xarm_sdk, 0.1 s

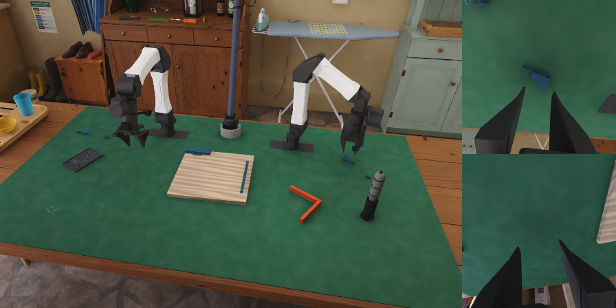R 344 -327 121, 26 0 -97, 0 100 1, 60. L 134 544 52, -23 6 -97, -18 -98 -1, 42. Camera 1441 267 916, -80 -15 -58, -18 98 0
right.set_servo_cartesian([344.0, -326.5, 121.0, 179.7, 15.0, 179.6])
right.set_gripper_position(680)
left.set_servo_cartesian([134.0, 544.1, 51.8, -179.1, 13.8, -10.0])
left.set_gripper_position(475)

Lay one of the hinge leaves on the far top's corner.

right.set_servo_cartesian([343.9, -326.4, 121.0, 179.7, 15.0, 179.6])
left.set_servo_cartesian([134.0, 544.1, 51.8, -179.0, 13.8, -9.5])
